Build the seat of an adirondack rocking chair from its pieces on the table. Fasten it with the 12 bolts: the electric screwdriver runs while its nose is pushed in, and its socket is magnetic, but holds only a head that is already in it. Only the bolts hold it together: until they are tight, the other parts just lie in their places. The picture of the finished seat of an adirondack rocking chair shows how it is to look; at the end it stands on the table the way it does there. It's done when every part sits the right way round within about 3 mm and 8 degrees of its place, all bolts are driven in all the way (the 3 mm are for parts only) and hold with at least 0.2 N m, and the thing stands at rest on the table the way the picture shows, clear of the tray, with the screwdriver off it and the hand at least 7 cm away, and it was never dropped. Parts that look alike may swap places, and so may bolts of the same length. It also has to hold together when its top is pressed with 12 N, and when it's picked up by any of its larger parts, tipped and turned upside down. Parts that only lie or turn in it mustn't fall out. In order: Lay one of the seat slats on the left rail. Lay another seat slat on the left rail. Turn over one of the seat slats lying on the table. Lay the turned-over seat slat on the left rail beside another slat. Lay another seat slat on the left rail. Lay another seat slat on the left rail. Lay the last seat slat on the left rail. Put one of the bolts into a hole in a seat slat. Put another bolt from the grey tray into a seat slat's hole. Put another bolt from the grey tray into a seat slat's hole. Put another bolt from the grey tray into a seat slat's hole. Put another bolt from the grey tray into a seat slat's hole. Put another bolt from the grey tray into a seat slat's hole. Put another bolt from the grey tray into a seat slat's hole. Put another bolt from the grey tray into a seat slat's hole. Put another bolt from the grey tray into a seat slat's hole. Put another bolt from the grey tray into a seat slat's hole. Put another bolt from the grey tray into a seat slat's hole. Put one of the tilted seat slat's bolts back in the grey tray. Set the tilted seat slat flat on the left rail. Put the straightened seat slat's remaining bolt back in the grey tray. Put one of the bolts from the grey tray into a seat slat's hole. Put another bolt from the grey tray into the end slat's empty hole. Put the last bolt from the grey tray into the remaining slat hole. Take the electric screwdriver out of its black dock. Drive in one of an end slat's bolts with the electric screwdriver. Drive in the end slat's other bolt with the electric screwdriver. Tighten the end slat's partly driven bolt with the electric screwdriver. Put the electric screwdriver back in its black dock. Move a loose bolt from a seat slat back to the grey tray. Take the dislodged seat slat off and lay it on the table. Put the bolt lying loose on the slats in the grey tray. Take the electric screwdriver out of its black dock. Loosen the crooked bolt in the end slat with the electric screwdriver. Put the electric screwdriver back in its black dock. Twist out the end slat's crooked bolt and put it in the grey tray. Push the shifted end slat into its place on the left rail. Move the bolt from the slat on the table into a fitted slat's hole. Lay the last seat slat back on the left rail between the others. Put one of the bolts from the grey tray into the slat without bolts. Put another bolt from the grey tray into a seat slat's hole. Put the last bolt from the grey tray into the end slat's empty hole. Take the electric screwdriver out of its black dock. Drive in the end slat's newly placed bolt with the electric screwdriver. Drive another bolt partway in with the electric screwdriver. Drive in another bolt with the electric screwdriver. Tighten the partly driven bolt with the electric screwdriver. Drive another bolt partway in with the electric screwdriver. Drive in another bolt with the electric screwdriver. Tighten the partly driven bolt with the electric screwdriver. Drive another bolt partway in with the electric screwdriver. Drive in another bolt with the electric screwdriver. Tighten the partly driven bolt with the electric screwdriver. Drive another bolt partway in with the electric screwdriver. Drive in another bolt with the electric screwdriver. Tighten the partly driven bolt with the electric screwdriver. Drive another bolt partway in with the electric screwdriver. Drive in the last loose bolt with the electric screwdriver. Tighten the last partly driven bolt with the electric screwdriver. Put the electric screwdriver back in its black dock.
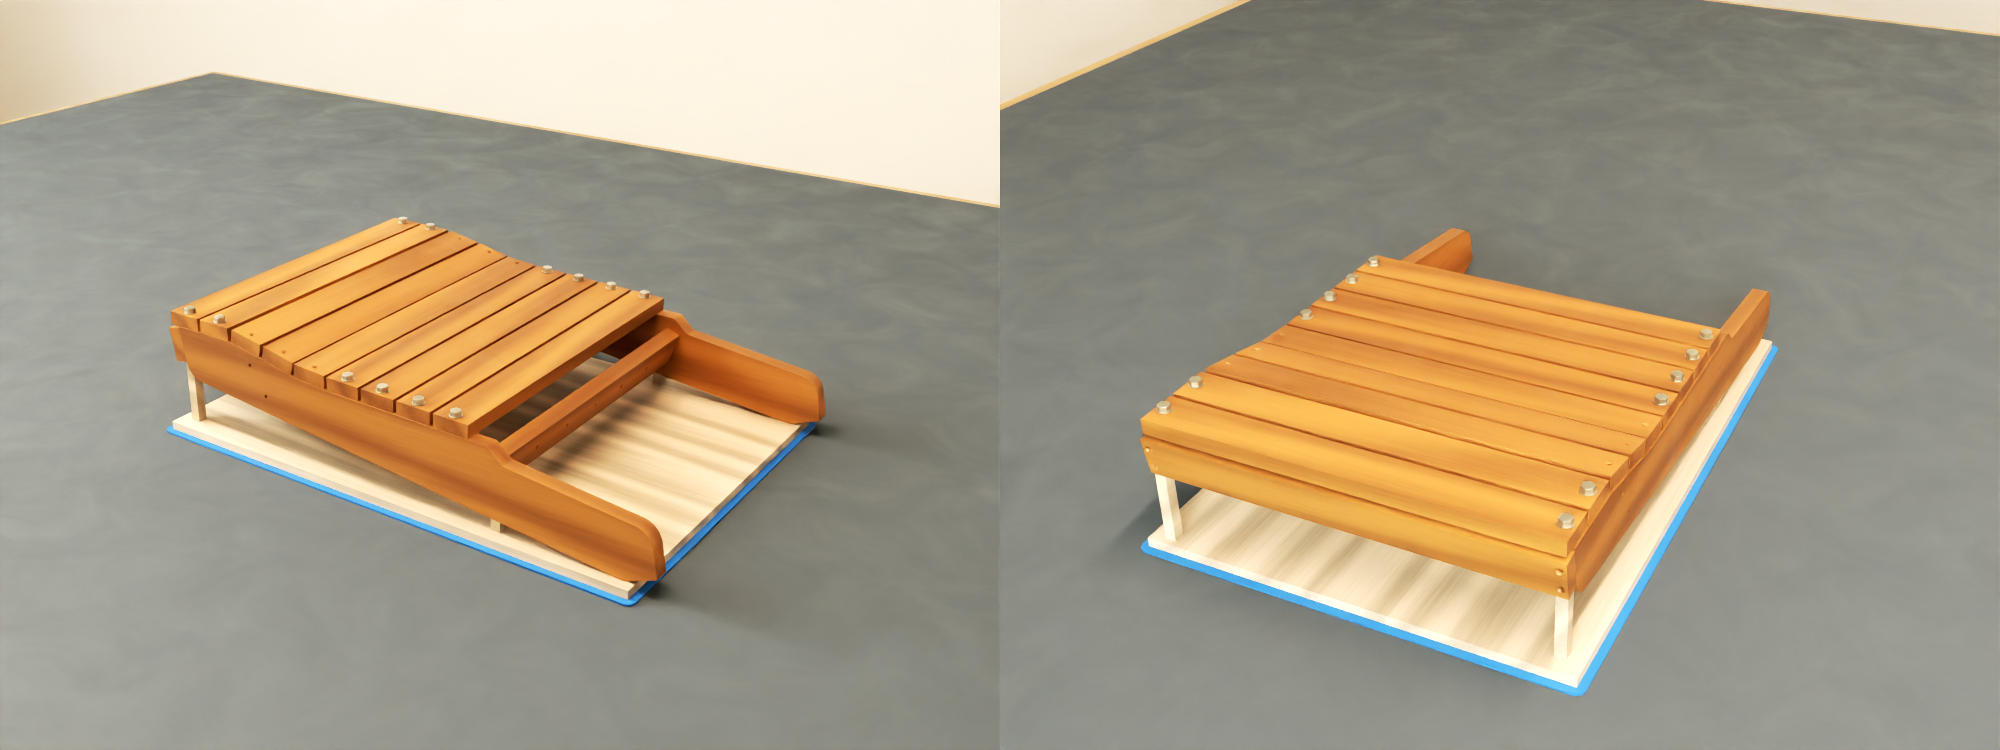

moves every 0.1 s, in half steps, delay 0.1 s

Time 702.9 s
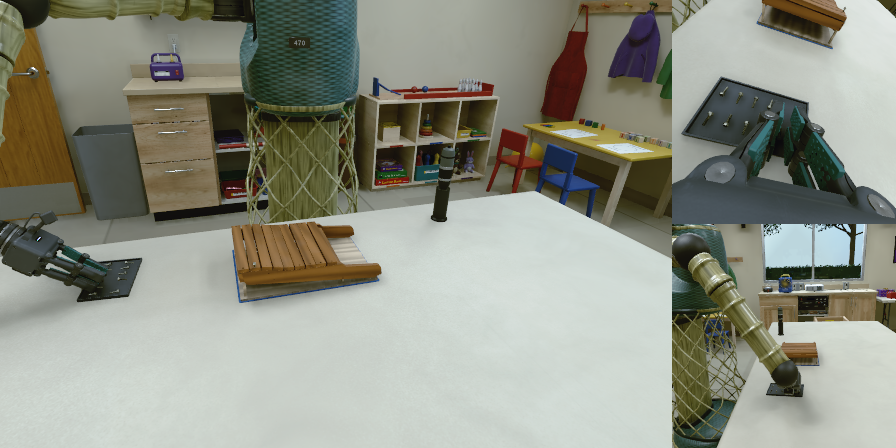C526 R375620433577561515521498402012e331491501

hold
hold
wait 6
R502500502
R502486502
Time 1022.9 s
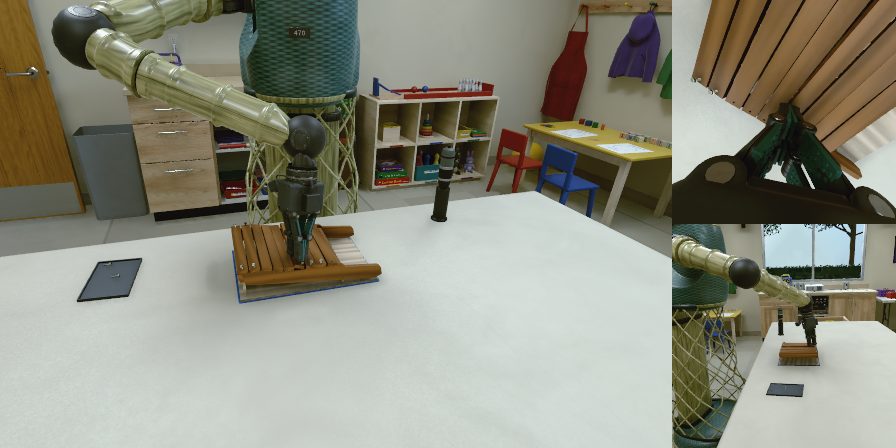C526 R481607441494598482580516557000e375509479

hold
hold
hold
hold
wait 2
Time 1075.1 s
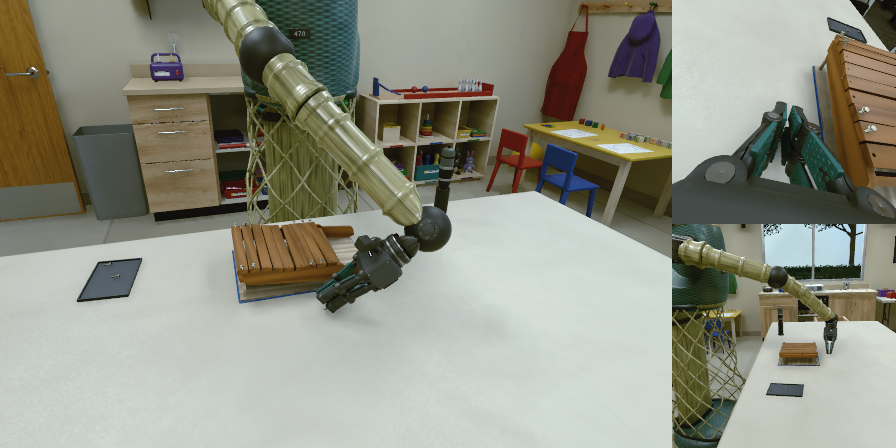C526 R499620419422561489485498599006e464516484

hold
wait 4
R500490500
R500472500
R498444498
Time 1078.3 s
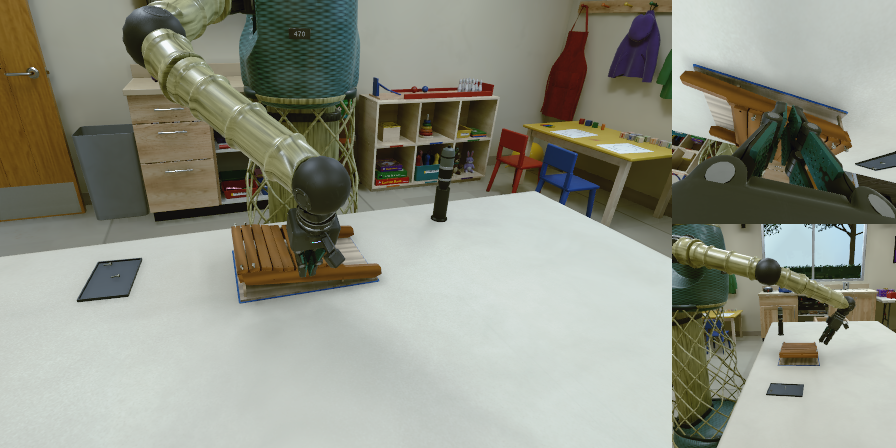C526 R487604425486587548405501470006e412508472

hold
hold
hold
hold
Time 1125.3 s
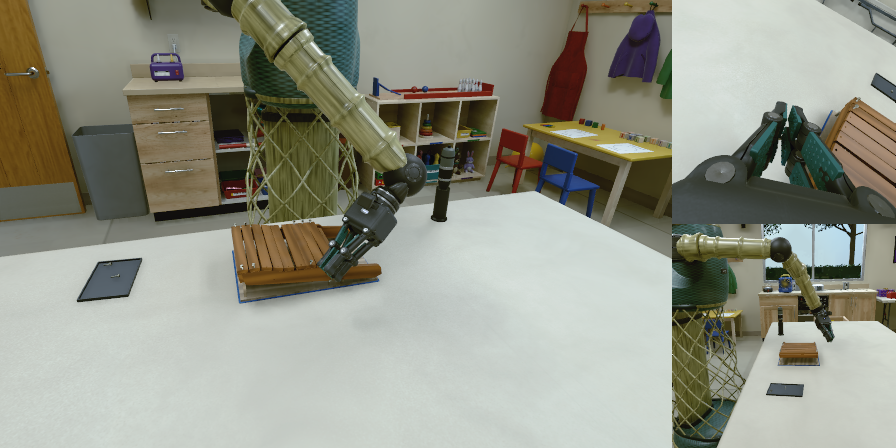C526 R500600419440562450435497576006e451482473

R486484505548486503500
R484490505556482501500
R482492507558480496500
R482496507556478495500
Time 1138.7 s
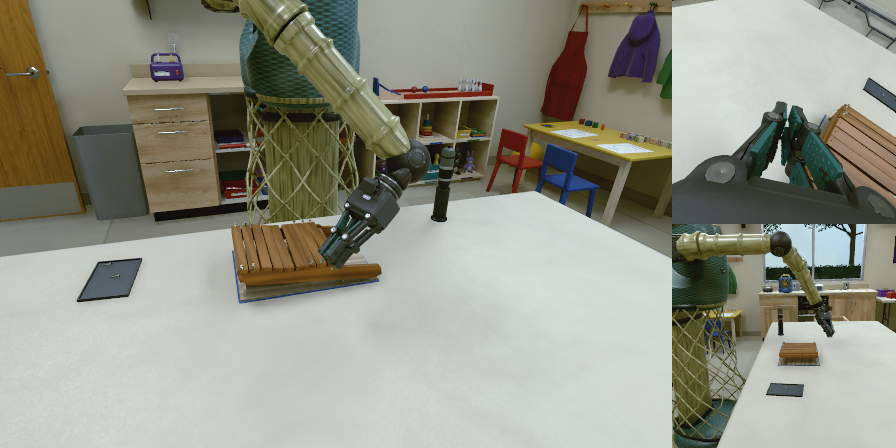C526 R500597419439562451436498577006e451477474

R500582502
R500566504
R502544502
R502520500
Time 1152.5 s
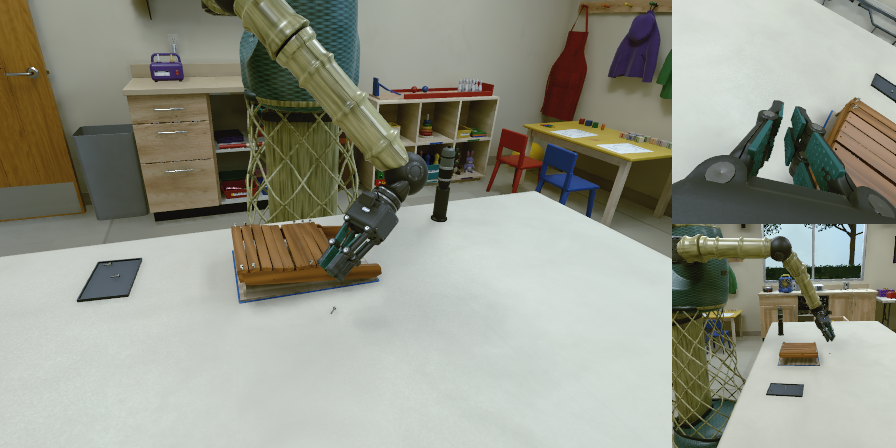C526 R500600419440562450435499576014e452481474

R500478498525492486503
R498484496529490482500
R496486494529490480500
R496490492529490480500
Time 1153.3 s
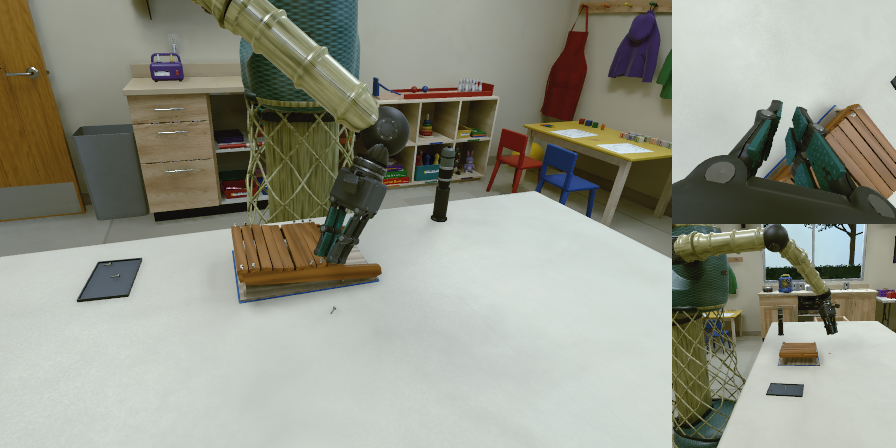C526 R499592416464589471423490563017e428473469

R498518494525486476500
R498520496525486476500
R500520500525486476500
R500518500522486475500
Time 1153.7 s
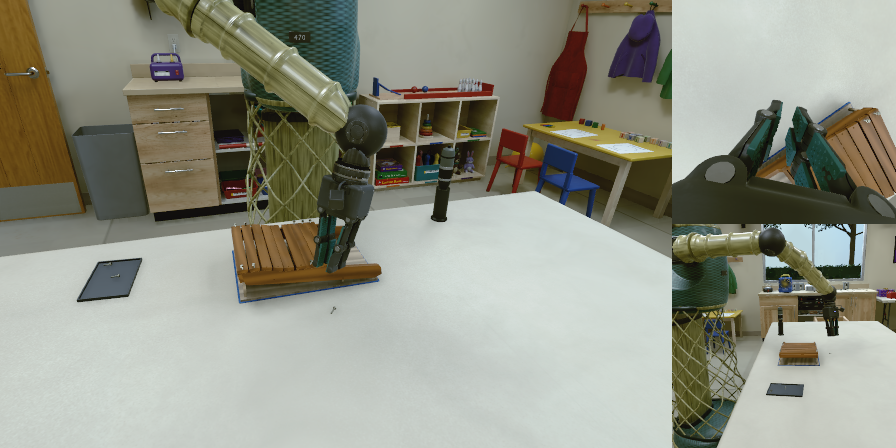C526 R499596415482597485416492553017e416479469

R502520500520486475500
R500530500515490483500
R500546502507496492500
R502564502
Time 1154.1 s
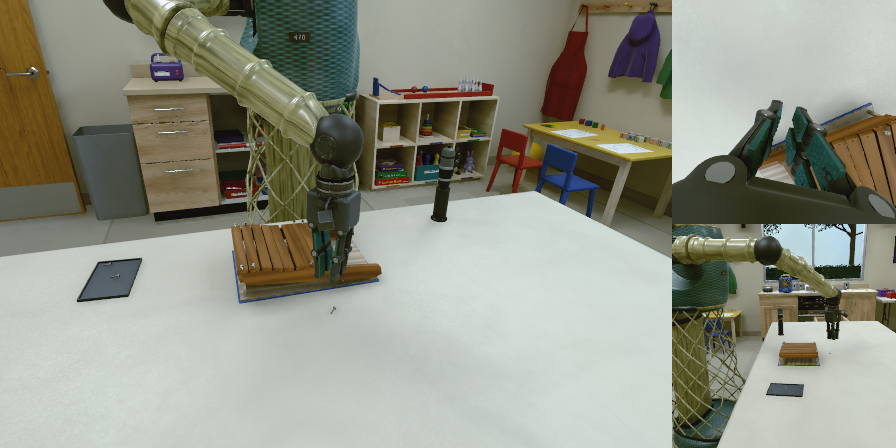C526 R499601415498600499410499545017e407488469

R502574500
R500566500
R500546500
R500524502
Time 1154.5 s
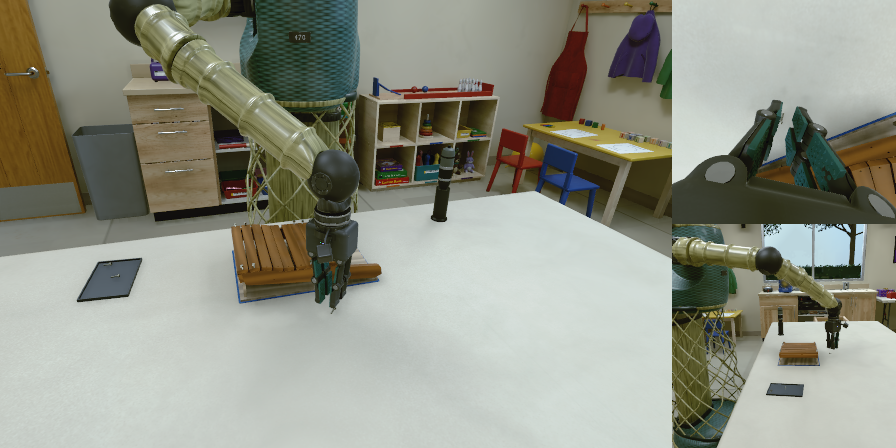C526 R499615415500600500410500544017e410498470

hold
hold
hold
R500500500
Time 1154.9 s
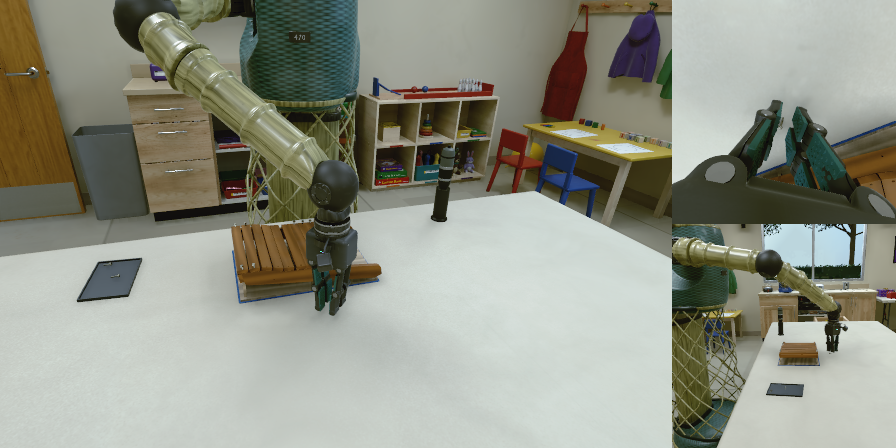C526 R499618415500600500410500544017e411500470

hold
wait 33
R500504500500498500500
R500508500
R500512502
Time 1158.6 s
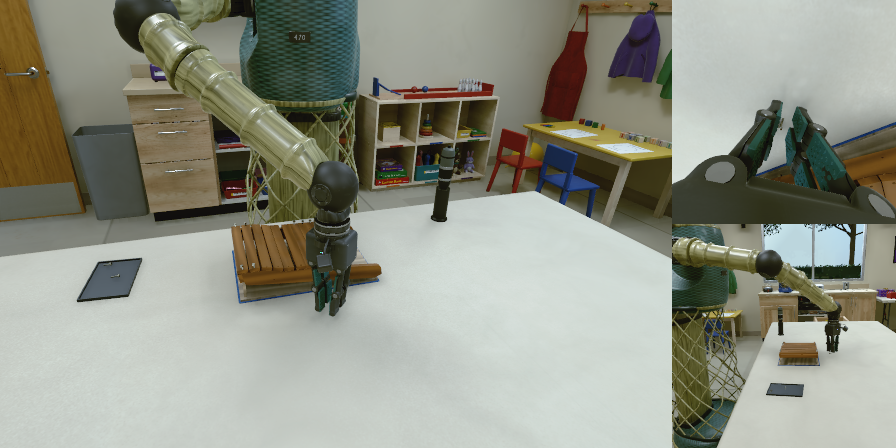C526 R499618415500600500410500544017e411500470

R500512502
R500512500
R500508498
R500506500
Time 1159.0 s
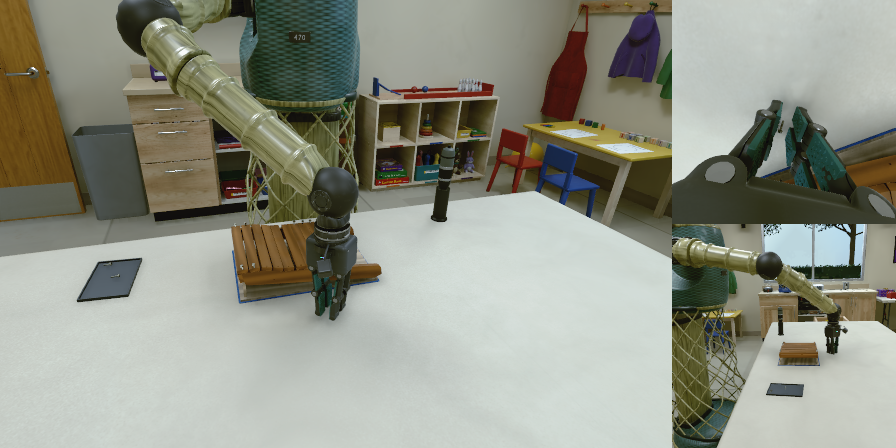C526 R499621415500600500410500543017e412502471

R500506500
R500506500
R500506500
R500506500
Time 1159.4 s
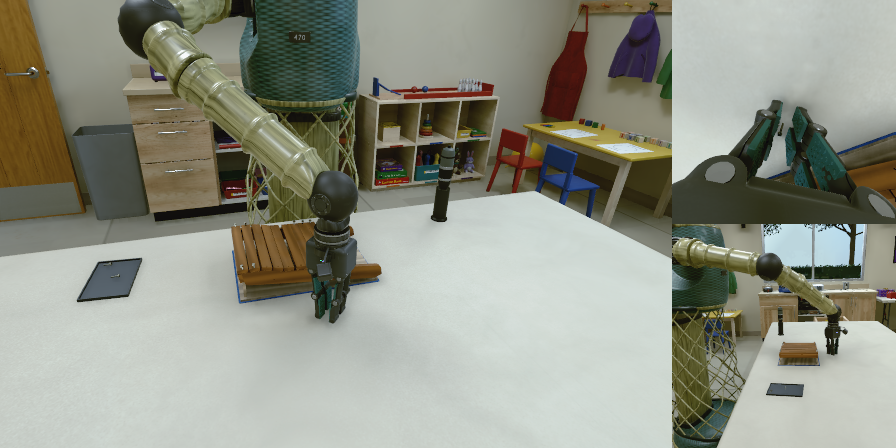C526 R499623415500600500410500543017e412503471

R500506500
R500506500
R500500500
hold
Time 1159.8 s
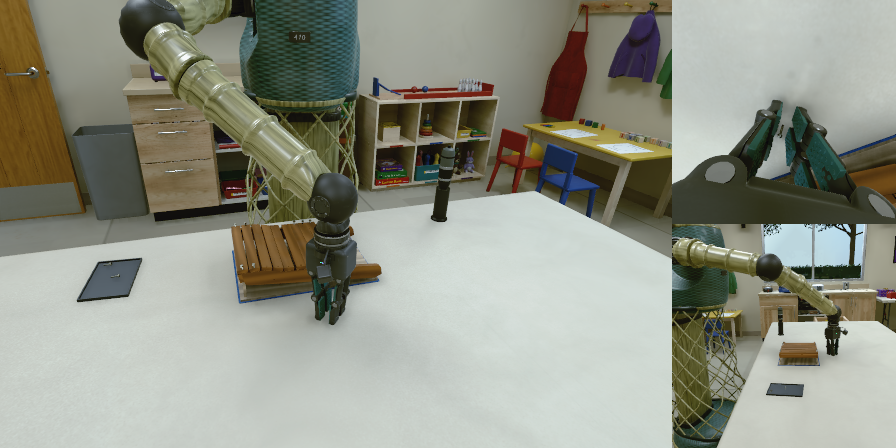C526 R499624415500600500410500543017e412504471

hold
hold
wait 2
R500500502500500500483
hold
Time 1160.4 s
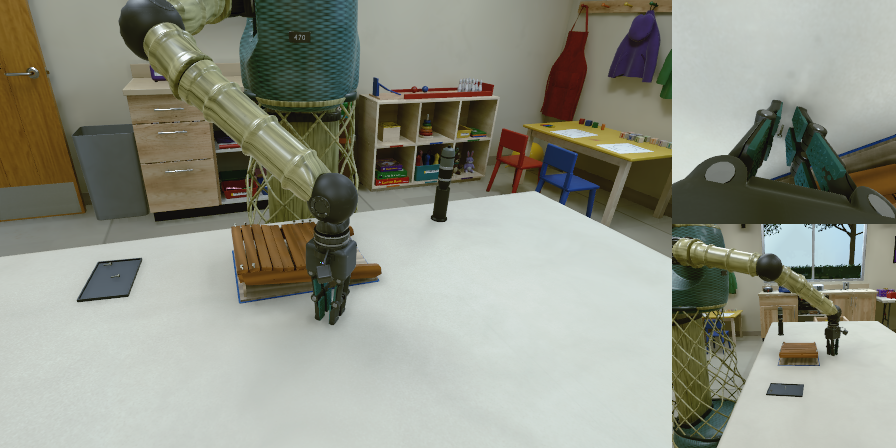C526 R499624415500600500410500543017e412504471

hold
hold
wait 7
R502492500
R502476500
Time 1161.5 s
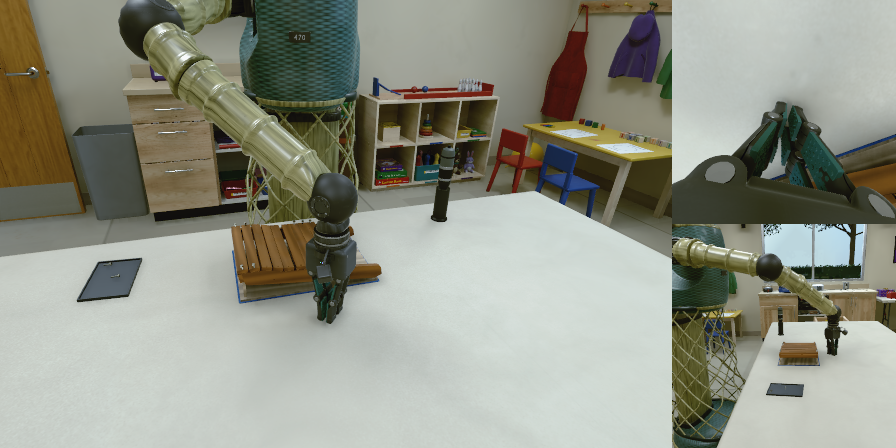C526 R499624415500600500410500543006e412504471

R500452500
R498430500
R498412500
R500402500
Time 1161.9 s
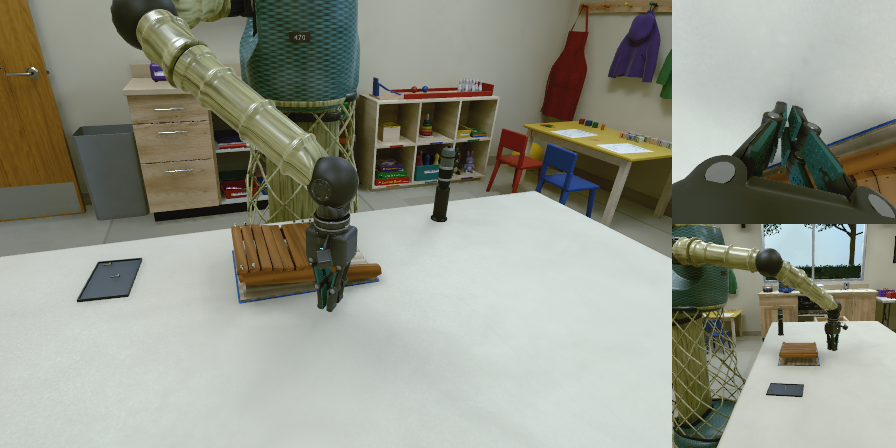C526 R499614415500600500410500543006e409497470

R488408503
R458432509502504500500
R429460512502510500500
R409488514502516500500
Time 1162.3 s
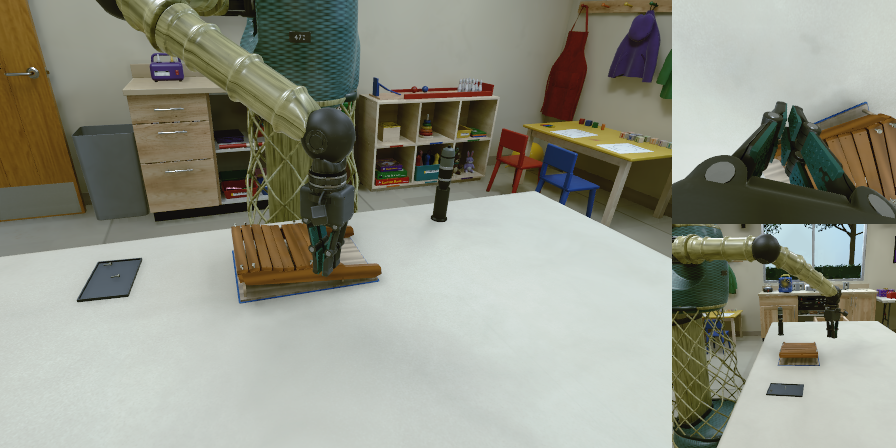C526 R495596416500600499410500544006e401485470

R401508514502520500500
R399514516500522500500
R401516516500524500500
R401514516502524500500
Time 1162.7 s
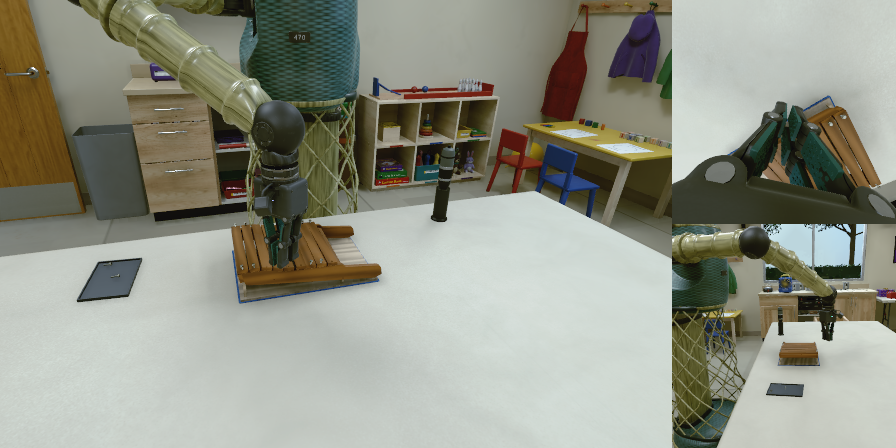C526 R474596419500600500417501556006e383481473

R401514516502522500500
R401514516500522500500
R399514516500524502500
R399514516500524502500
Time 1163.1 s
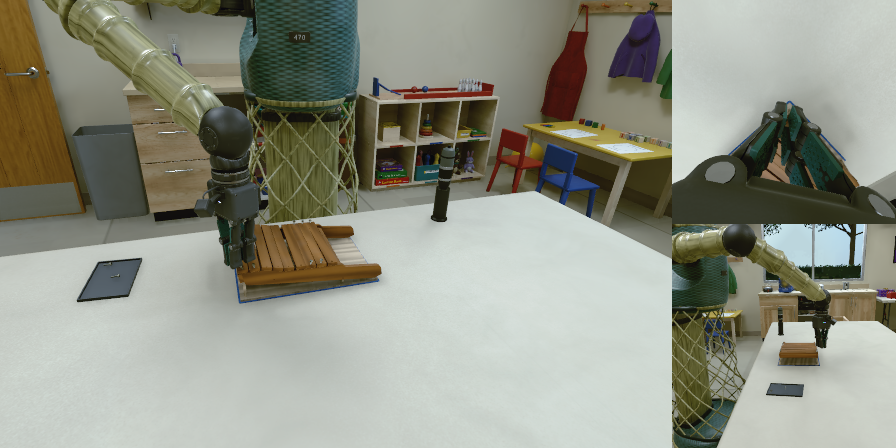C526 R455599422501600500427501568006e366480479

R399514516500524500500e424504539
R401512516502522500500
R397512518502522500500
R403506514500522500500
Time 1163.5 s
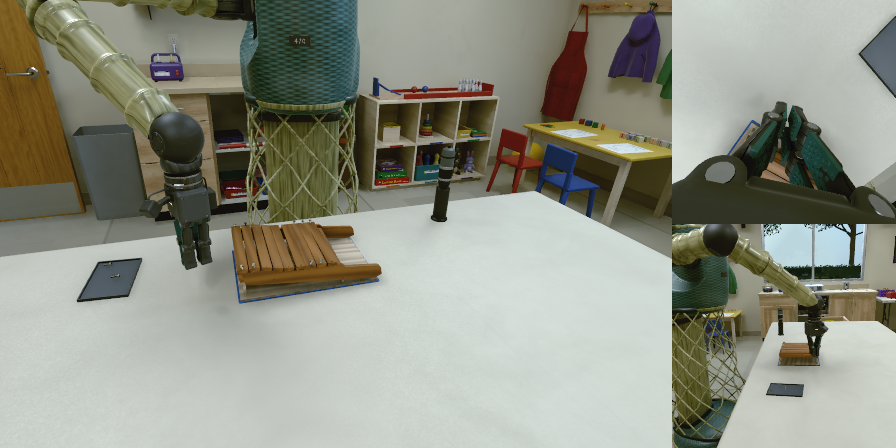C526 R430602426500600500442500581006e349480487

R403512516500524502500
R405514514500524502500
R403516514500522500500
R401516516500522500500
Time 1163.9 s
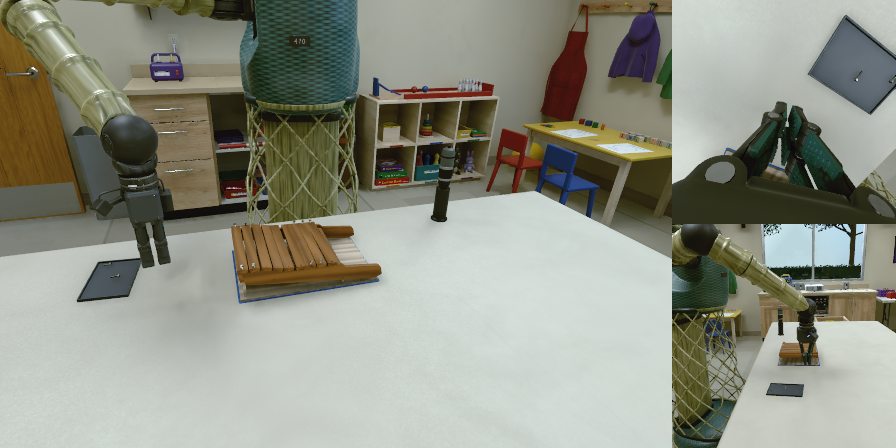C526 R409605429500600500457501590006e336479497

R399516516500524500500
R403518516500522502500
R413528515500518502500e458518541
R439544512500510502500
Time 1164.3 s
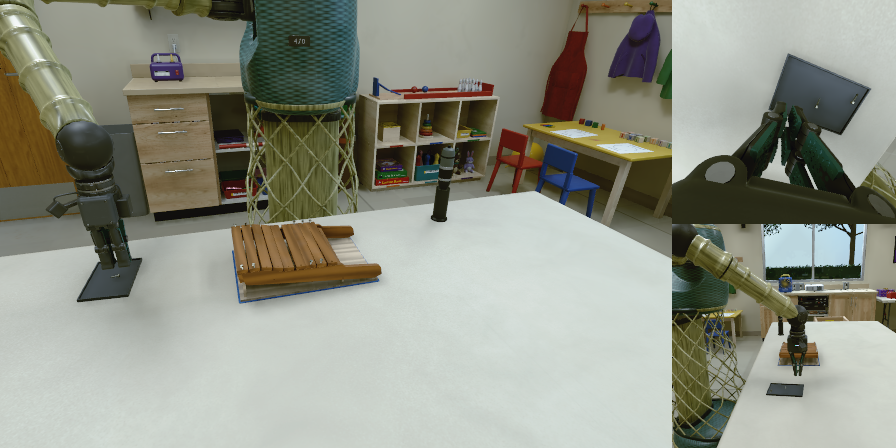C526 R390608432501600500471501596006e324480507

R462552508500504500500
R486546501
R500532500
hold
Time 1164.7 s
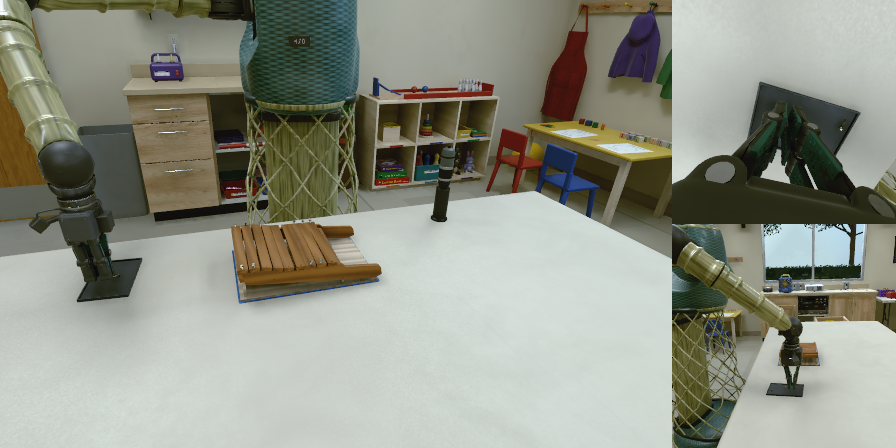C526 R378619435500600500478500597006e321485510

R502502502
hold
hold
hold
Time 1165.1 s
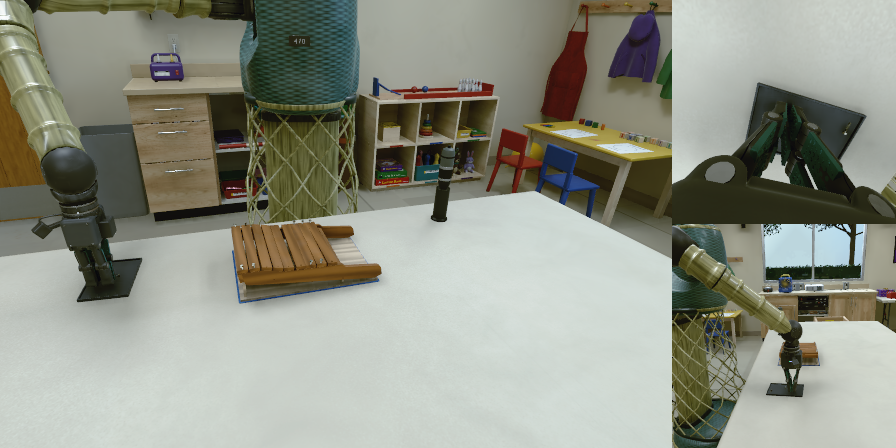C526 R378620435500600500478500597006e322486509

hold
hold
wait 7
R502502500
R502506500
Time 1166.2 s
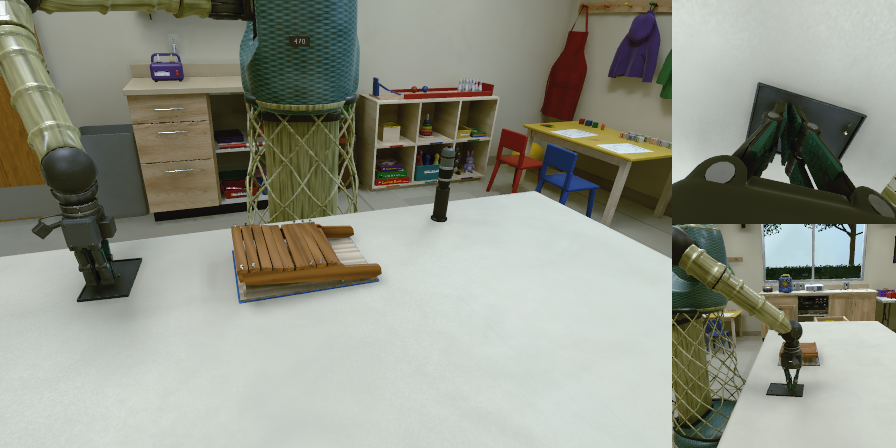C526 R378620434500600500478500597006e322486509

R502506500
R500506500
R500504502
R500504502
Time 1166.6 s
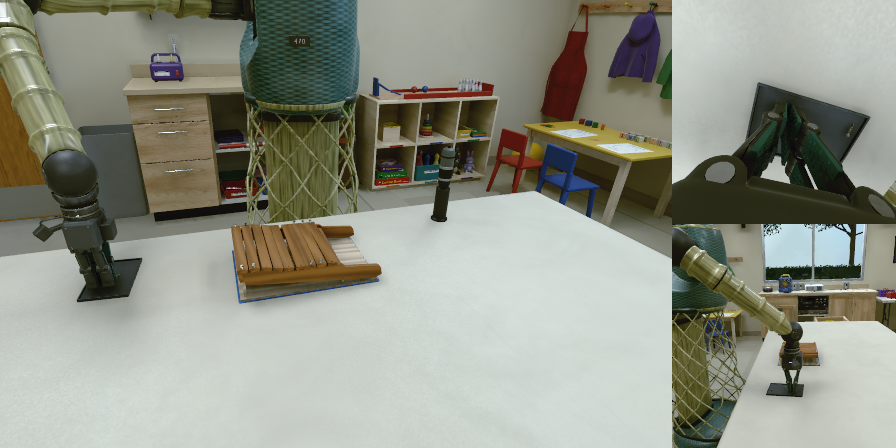C526 R378622434500600500478500597006e323487509

R502504500
hold
R500500500
hold
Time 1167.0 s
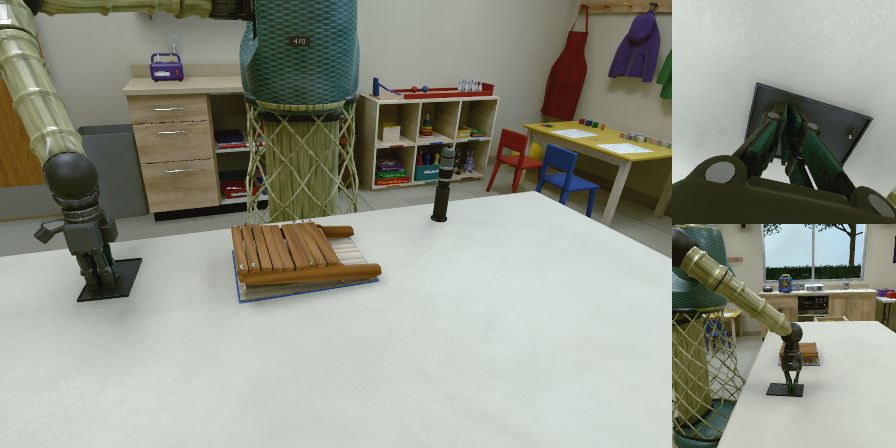C526 R378623434500600500478500597006e323488508

hold
hold
hold
R502500500500500500515
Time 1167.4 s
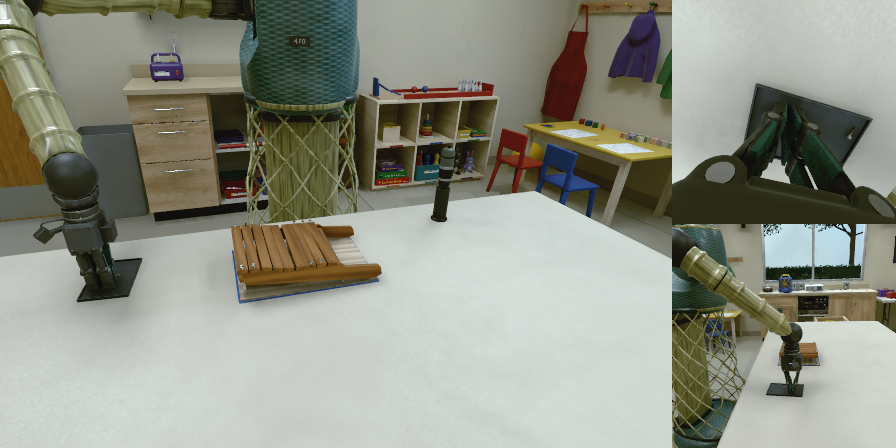C526 R378623434500600500478500597006e323488508

R502498500500500500507
hold
hold
hold
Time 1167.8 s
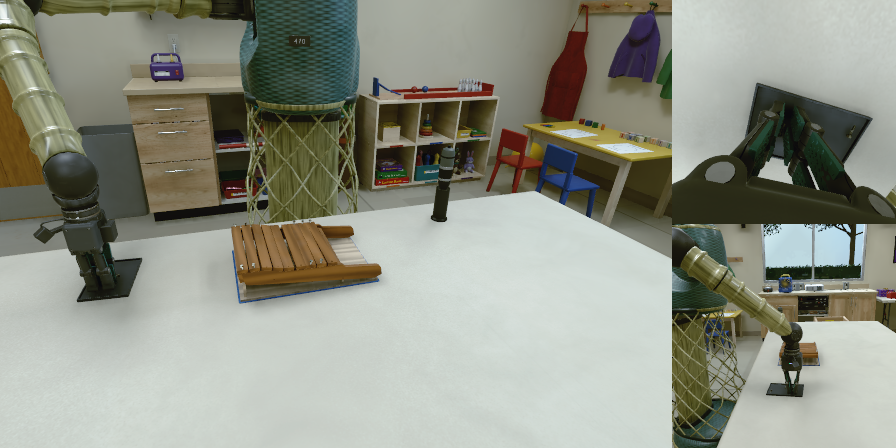C526 R378623434500600500478500597013e323487508

hold
hold
R500490500
R500480500
R502476500
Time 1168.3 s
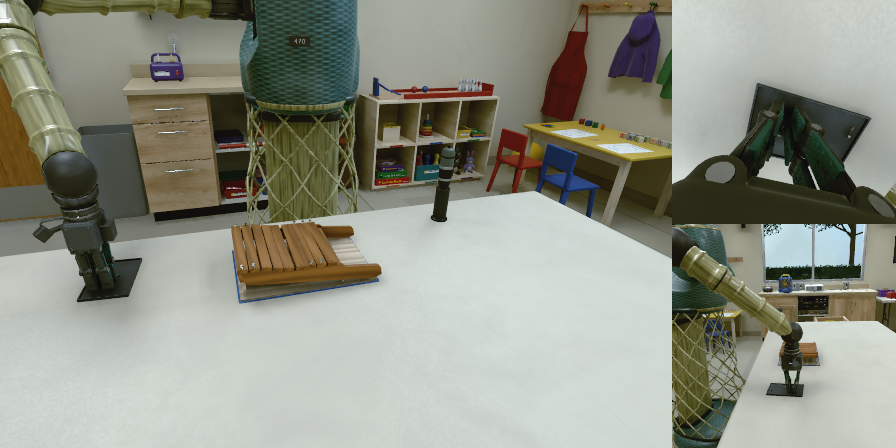C526 R378622434500600500478500597013e323487508

R502478502
hold
R502496500
hold
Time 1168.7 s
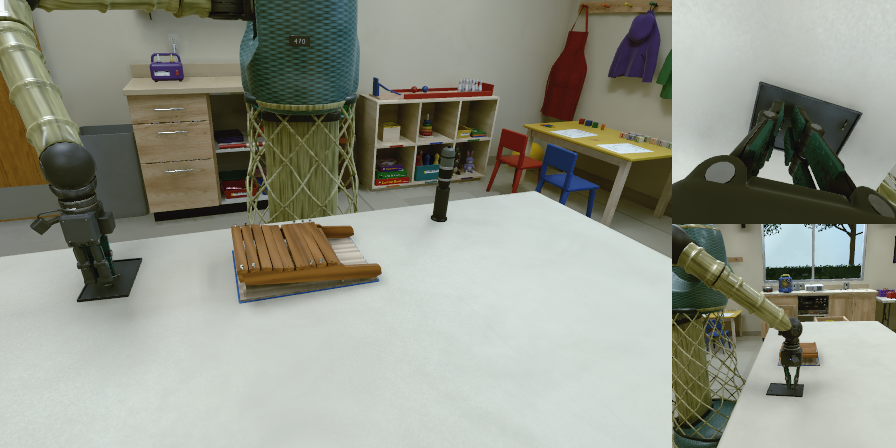C526 R378618435500600500478500597013e321485510

hold
hold
hold
R500498500
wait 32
R502496502
R502482502
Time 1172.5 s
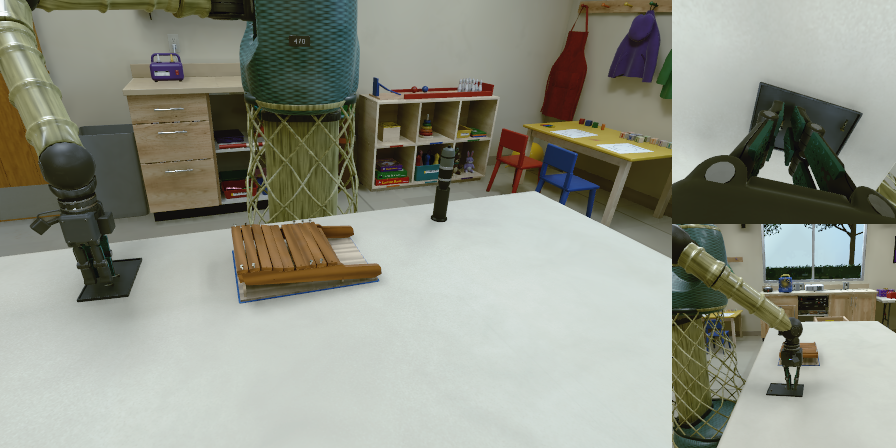C526 R378618434500600500478500597013e321485510

R500466502500500502500
R500458504499500510500
R500460508497500520503
R503466514496500528500
